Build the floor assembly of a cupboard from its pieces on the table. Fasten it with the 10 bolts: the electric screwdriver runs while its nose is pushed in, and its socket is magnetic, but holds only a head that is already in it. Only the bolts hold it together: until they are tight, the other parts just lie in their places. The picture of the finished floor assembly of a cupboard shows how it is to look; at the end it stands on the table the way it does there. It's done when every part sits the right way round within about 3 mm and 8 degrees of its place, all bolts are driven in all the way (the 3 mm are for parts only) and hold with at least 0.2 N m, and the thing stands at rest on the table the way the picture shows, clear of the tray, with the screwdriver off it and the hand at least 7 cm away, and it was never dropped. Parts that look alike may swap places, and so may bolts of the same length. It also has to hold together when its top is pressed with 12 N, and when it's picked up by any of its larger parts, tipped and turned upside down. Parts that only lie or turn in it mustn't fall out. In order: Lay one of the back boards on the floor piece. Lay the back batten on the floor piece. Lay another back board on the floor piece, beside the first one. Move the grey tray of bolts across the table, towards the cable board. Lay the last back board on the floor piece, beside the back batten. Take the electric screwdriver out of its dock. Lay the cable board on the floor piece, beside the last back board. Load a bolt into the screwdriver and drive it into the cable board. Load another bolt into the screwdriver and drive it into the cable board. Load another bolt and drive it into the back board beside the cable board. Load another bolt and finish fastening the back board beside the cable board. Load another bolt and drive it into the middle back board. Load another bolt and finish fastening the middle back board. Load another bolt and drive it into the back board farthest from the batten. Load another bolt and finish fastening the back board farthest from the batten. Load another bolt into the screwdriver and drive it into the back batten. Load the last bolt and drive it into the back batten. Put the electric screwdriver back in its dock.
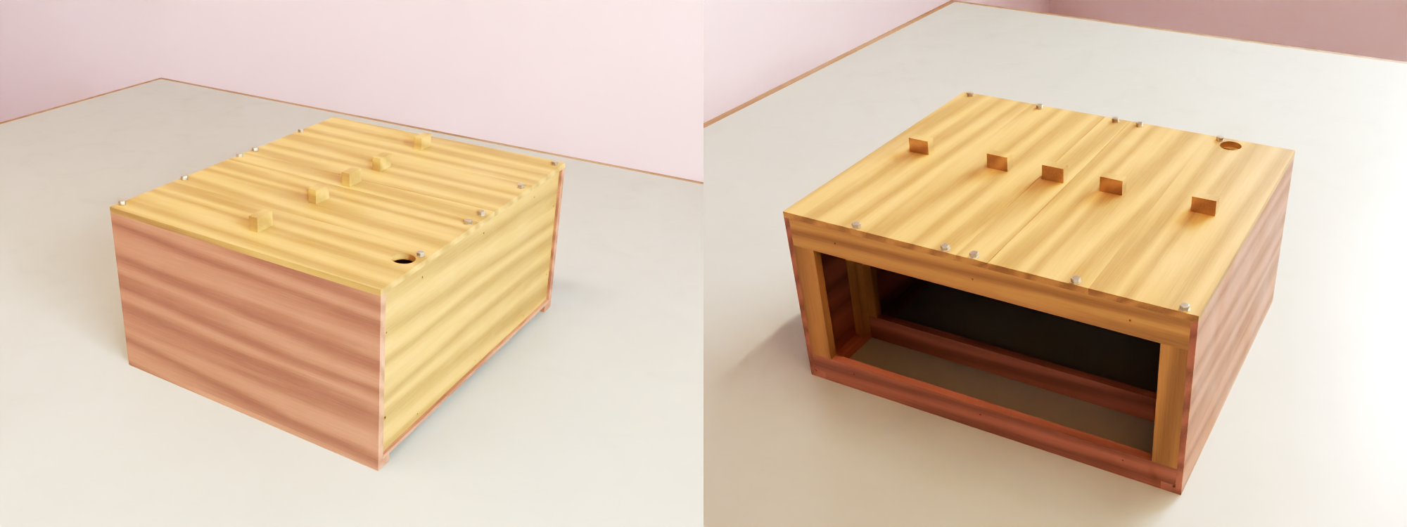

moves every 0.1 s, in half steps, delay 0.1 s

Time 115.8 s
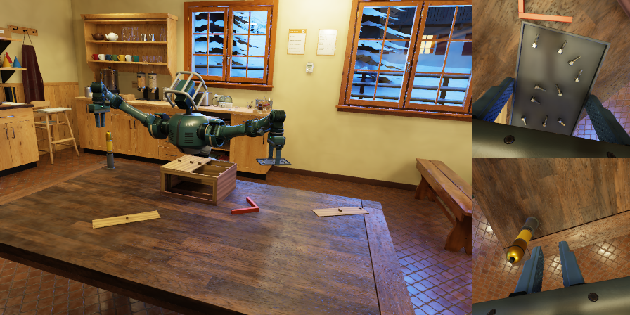C515 R316580676501600501462501407022e306552745 L556598602498600501476499597096e531570667

B500506522
hold
hold
hold
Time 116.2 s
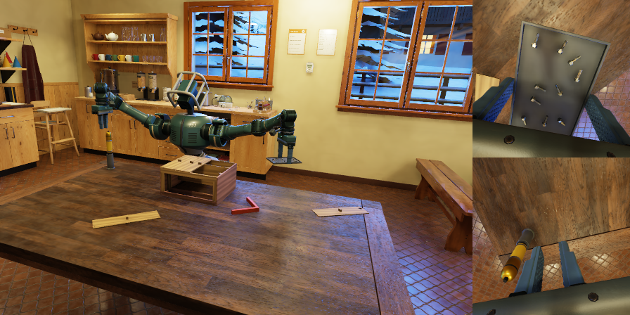C515 R320580672501600501466501406022e308552740 L562598607498600501473499596096e535570671

hold
hold
hold
hold
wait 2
